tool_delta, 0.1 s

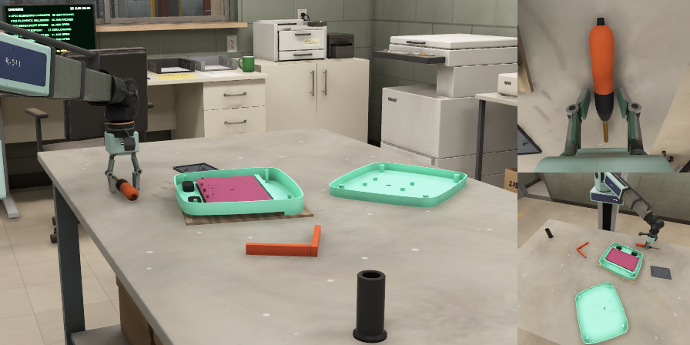R -333 455 1775, 0 100 -1, -92 0 -40, 46. Base. Camera 473, 0 23 97, 100 1 0

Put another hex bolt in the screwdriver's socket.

R500500490500500500501 B500500500
